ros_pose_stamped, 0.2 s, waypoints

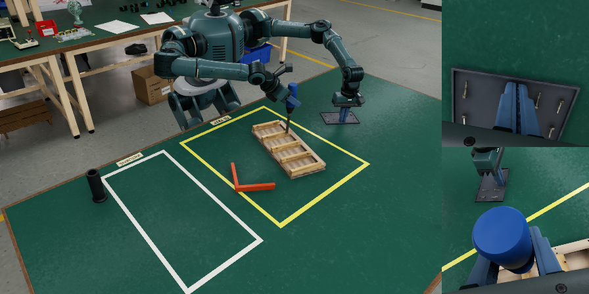R 537 -29 934, 27 72 -64, 94 -35 0, 35. L 596 242 775, 0 0 -100, -63 -78 0, 2. Base. Camera 1223 -915 1535, -63 49 -60, 62 78 -1
right_pose: {position: {x: 0.5370, y: -0.0285, z: 0.9335}, orientation: {x: -0.743, y: -0.518, z: -0.349, w: 0.242}}
right_gripper: {position: 0.0352}
left_pose: {position: {x: 0.5964, y: 0.2417, z: 0.7750}, orientation: {x: 0.943, y: -0.332, z: 0.002, w: 0.002}}
left_gripper: {position: 0.0017}
base: {forward: 0.0000, left: 0.0000, turn_left: 0.000}

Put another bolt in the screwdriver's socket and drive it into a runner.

right_pose: {position: {x: 0.5379, y: -0.0292, z: 0.9255}, orientation: {x: -0.743, y: -0.518, z: -0.348, w: 0.243}}
right_gripper: {position: 0.0015}
left_pose: {position: {x: 0.5964, y: 0.2415, z: 0.7741}, orientation: {x: 0.943, y: -0.332, z: 0.001, w: 0.003}}
left_gripper: {position: 0.0001}
base: {forward: 0.0000, left: -0.0001, turn_left: 0.000}
